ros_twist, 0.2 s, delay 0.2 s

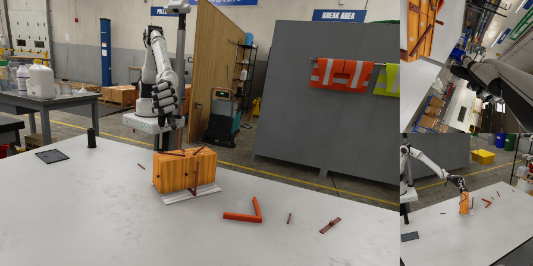R 588 549 318, 95 -4 -31, 6 100 5, 0, tips 91 137 113, 31 54 101, 8 51 78, -17 53 69, -42 61 68. Base. Camera 1132 1136 503, -80 -52 -30, -56 82 10

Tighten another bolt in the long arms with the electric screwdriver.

twist: {linear: {x: -0.001, y: 0.005, z: 0.004}, angular: {x: 0.01, y: 0.00, z: 0.04}}
gripper: {position: 0.000}
thumb: {thumb_x: 0.000, thumb_y: 0.000, thumb_z: 0.000}
index: {index_x: 0.000, index_y: 0.000, index_z: 0.000}
middle: {middle_x: 0.000, middle_y: 0.000, middle_z: 0.000}
ring: {ring_x: 0.000, ring_y: 0.000, ring_z: 0.000}
little: {little_x: 0.000, little_y: 0.000, little_z: 0.000}
cmd_vel: {linear: {x: 0.000, y: 0.000}, angular: {z: 0.00}}
